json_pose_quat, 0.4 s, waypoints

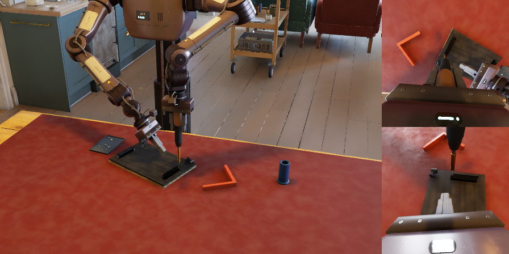R 434 149 73, 10 64 -76, 99 -16 0, 0. L 476 235 210, 0 0 -100, 1 -100 0, 34. Base. Camera 1922 746 1007, -85 -27 -46, -30 95 -1
{"right": {"position": [0.434, 0.149, 0.073], "rotation": [0.226, -0.713, -0.609, -0.264], "gripper": 0.000}, "left": {"position": [0.476, 0.235, 0.210], "rotation": [0.002, 1.000, 0.003, 0.002], "gripper": 0.034}, "base": [0.000, 0.000, 0.000]}

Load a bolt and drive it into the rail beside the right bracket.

{"right": {"position": [0.433, 0.157, 0.044], "rotation": [0.222, -0.718, -0.605, -0.262]}, "left": {"position": [0.475, 0.235, 0.208], "rotation": [0.002, 1.000, 0.002, 0.002], "gripper": 0.000}}
